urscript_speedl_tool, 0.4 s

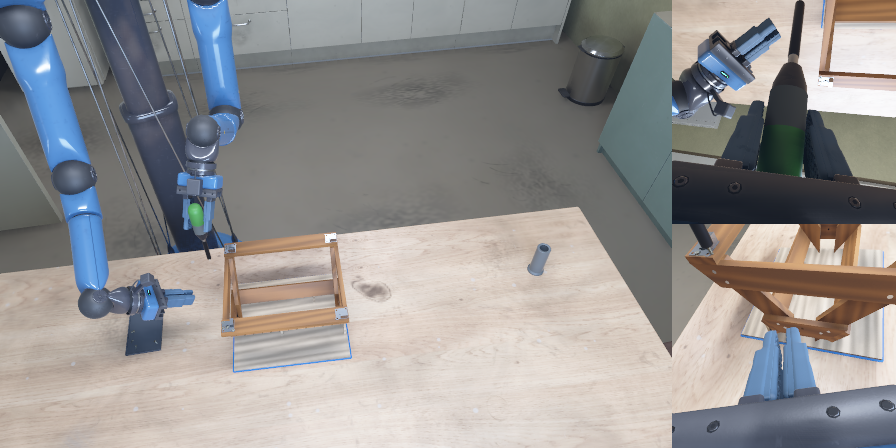R -412 1114 763, 76 52 40, 47 -1 -88, 8. L -357 920 837, -13 78 -61, 99 4 -15, 38. Base. Camera 2051, -2 74 67, 100 3 0

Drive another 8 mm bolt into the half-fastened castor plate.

speedl(in_tool([-0.104, -0.019, -0.037, 0.13, -0.55, -0.65]), a=5) # right
rq_move(231) # right
speedl(in_tool([0.136, 0.066, -0.113, 0.26, -0.07, 0.44]), a=5) # left
rq_move(178) # left
set_base([0.000, 0.000, 0.000])
